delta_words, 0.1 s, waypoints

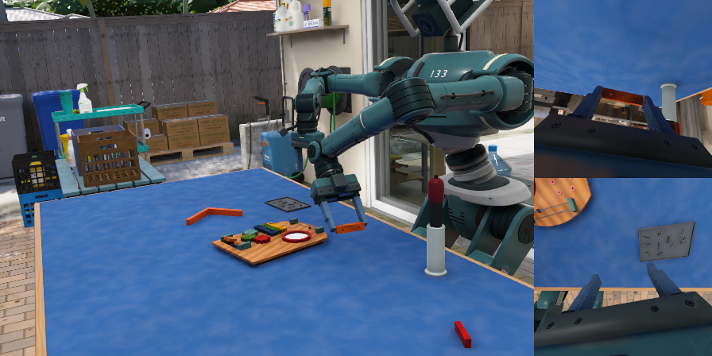R 108 378 1664, 0 100 0, -59 0 81, 81. L 162 412 1213, 19 71 -68, 96 0 27, 69. Base. Camera 520, -2 23 97, 100 7 0

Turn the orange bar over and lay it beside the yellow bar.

R up 1 near 1 tipaway 0 L down 1 tipaway 0 close 11 B500446500
